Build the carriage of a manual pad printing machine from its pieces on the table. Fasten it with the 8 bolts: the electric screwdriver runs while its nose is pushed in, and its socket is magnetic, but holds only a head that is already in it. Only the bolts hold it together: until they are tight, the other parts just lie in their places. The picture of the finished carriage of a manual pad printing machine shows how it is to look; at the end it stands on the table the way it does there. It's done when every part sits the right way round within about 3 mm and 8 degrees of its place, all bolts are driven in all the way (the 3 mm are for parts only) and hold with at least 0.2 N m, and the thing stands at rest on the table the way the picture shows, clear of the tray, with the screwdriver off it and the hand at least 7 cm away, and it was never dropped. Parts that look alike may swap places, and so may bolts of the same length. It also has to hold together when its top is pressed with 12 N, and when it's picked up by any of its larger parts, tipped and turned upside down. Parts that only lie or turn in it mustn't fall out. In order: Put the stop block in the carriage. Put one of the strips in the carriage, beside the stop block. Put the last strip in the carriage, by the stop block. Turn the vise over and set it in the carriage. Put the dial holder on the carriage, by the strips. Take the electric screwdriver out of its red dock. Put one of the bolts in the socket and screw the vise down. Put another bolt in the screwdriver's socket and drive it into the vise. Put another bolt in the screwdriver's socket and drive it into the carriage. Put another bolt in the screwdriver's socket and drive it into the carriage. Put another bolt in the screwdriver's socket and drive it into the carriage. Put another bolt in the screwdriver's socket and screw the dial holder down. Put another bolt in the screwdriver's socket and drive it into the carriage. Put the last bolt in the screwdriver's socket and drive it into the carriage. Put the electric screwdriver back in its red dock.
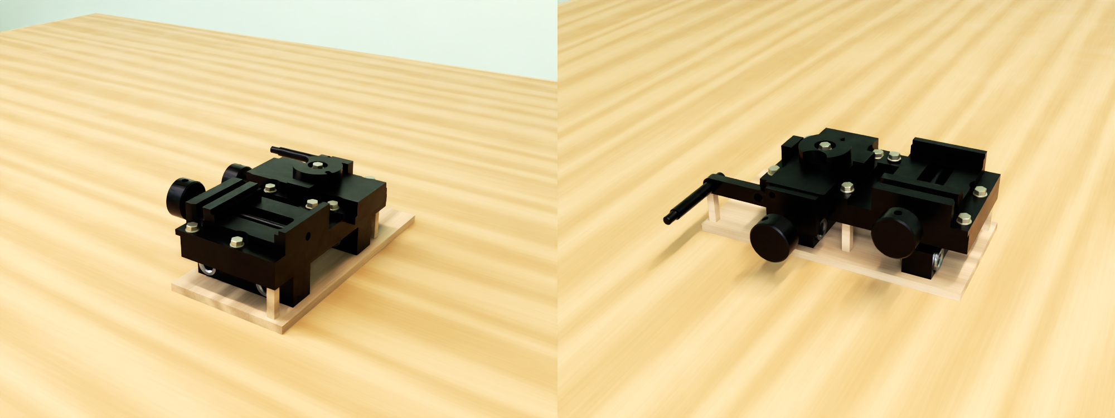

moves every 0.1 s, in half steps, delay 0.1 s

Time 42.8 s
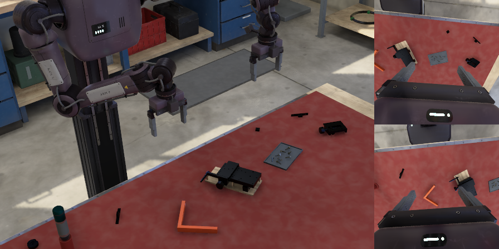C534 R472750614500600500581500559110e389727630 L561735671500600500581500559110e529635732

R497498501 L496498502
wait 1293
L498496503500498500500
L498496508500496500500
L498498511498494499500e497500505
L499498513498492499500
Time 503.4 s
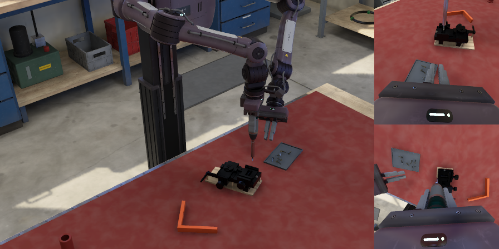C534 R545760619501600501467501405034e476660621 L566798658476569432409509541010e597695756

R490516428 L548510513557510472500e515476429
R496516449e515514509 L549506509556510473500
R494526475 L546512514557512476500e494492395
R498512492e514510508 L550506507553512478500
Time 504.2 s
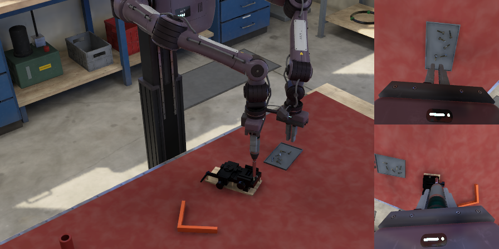C534 R544767605501600500467501405034e477665622 L587804662499600497419501558010e595690724

L499508502
hold
hold
hold
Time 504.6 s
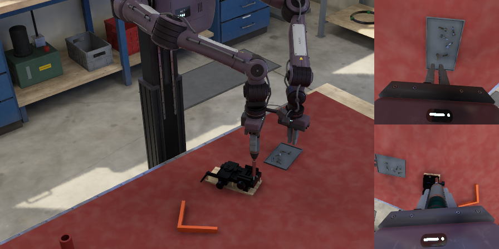C534 R544766605501600500467501405034e477665622 L588806662500600500419500559010e592691721

L497498501
hold
hold
hold
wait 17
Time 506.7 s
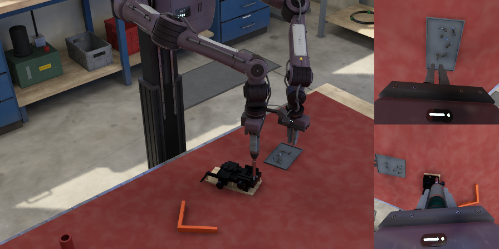C534 R544766605501600500467501405034e477665622 L588806662500600500419500559010e592691721

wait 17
R496498502
R495504501
R493508500
R491508499
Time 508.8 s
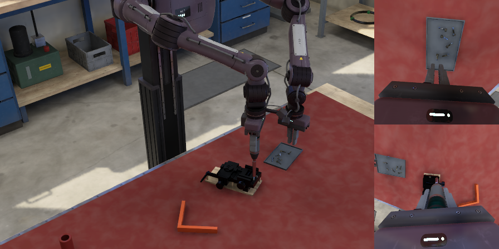C534 R544767605501600500467501405034e477665622 L588806662500600500419500559010e592691721

R491508499
R493506500
R496504502
R497504501
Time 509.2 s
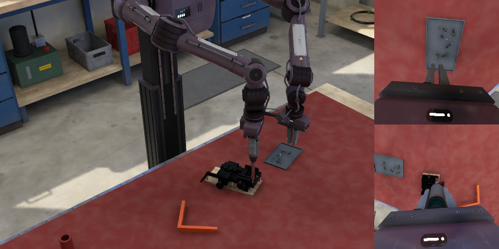C534 R543770604501600500467501405034e477667622 L588806662500600500419500559010e592691721

R496504500
R497502501
R496502502
hold
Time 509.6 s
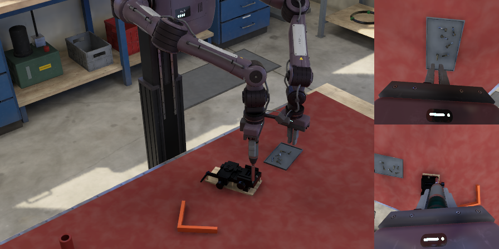C534 R543771604501600501467501405034e478668622 L588806662500600500419500559010e592691721

hold
hold
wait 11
R496500502
R496506502
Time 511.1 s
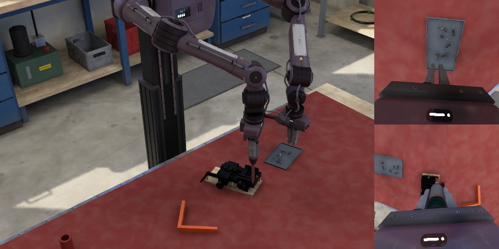C534 R543772604501600500467501405034e478668622 L588806662500600500419500559010e592691721

R496510502
R495510501
R495514501
R496512500
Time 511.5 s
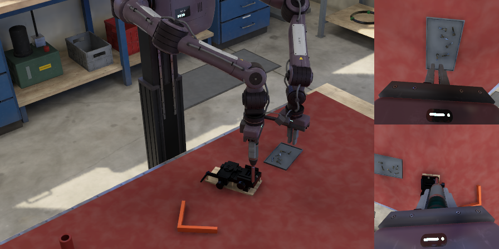C534 R543773604501600500467501405034e478669622 L588806662500600500419500559010e592691721

R496512500499498502500
R495514501
hold
R495516501
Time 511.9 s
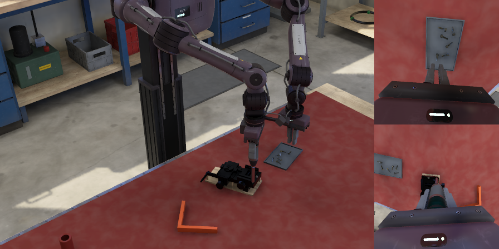C534 R543774604501600500468501405034e479669623 L588806662500600500419500559010e592691721

L498498499
hold
R493516500
hold
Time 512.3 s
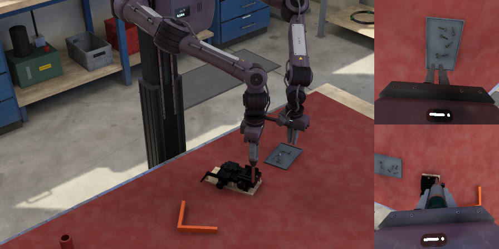C534 R543774604500600500468500405034e479670623 L588806662500600500419500559010e592691721

R493516500
hold
R493516500
hold
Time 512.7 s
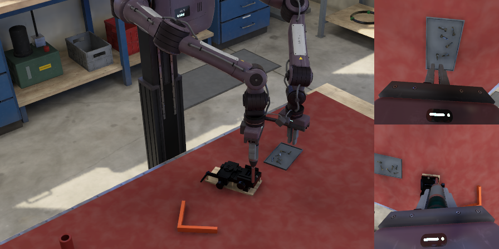C534 R543774604500600501468501405034e479670623 L588806662500600500419500559010e592691721

R495518501
hold
hold
hold
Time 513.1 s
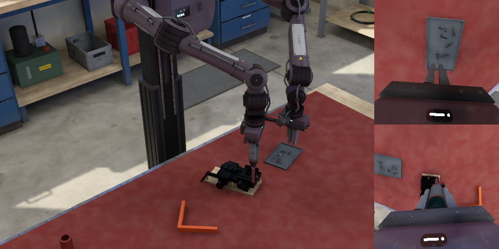C534 R544774604500600500468501405034e480670623 L588806662500600500419500559010e592691721

R493518500
hold
hold
hold
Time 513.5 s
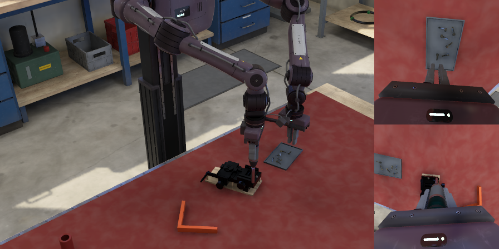C534 R543775604500600501468501405034e480670623 L588806662500600500419500559010e592691721

R492518502
hold
R493518500
hold
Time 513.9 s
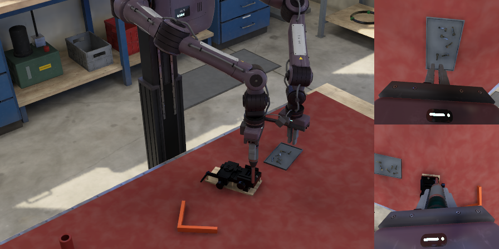C534 R543775604501600500468500405034e479670623 L588806662500600500419500559010e592691721

R495518501
hold
hold
R493518500
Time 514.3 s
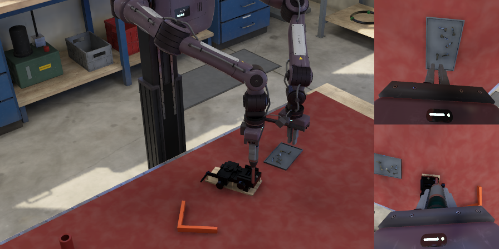C534 R544775604500600501468501405034e480671624 L588806662500600500419500559010e592691721

hold
R493518500
hold
hold
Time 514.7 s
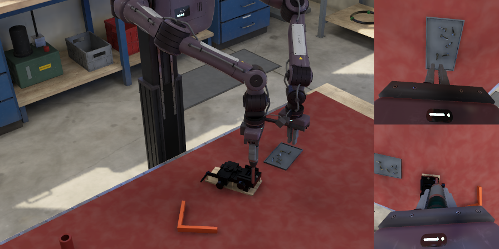C534 R543775604500600500468501405034e480671623 L588806662500600500419500559010e592691721

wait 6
Re492542502
hold
hold
hold
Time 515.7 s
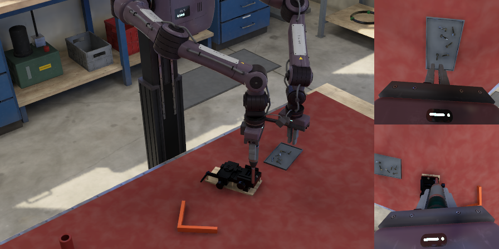C534 R543775604500600500468501405034e478674623 L588806662500600500419500559010e592691721

hold
hold
hold
hold
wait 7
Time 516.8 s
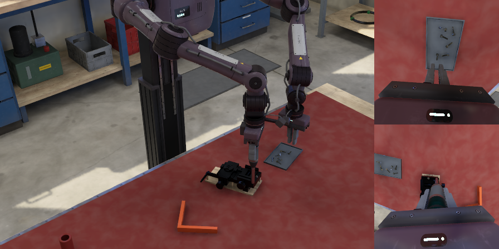C534 R543775604500600501468501405034e478674623 L588806662500600500419500559010e592691721

hold
hold
hold
hold
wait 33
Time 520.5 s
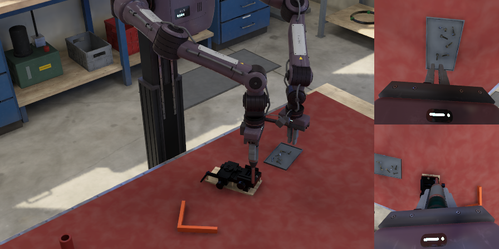C534 R543775604500600501468501405034e478674623 L588806662500600500419500559010e592691721

hold
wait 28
L498502499
R495508501 L495518497
R495496501 L491534495500498500500
